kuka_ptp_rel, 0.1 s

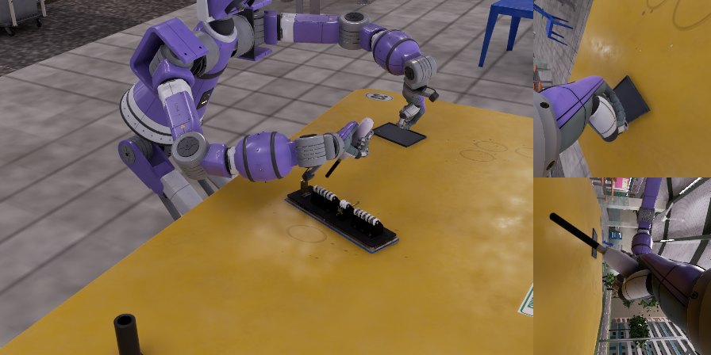R joints 86 40 -44 79 -52 54 53, 644 -85 132, 69 58 -44, -48 82 32, 0, tips 35 64 102, 20 40 65, 6 39 65, -10 37 58. L joints 125 30 -100 60 86 -105 101, 576 245 41, -43 -29 -86, -11 -92 37, 0, tips 18 -41 105, 19 -53 107, 7 -45 63, -10 -43 56. Torso joints 294. Base. Camera 1275 -1522 905, -49 73 -48, 84 54 -3

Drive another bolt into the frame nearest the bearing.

R: PTP_REL {A1 1.35, A2 -1.39, A3 -3.67, A4 -0.20, A5 -2.65, A6 -3.32, A7 6.88}
L: PTP_REL {A1 0.21, A2 0.45, A3 -0.40, A4 1.27, A5 1.29, A6 1.75, A7 -5.93}
SET_torso({t1 1.4})
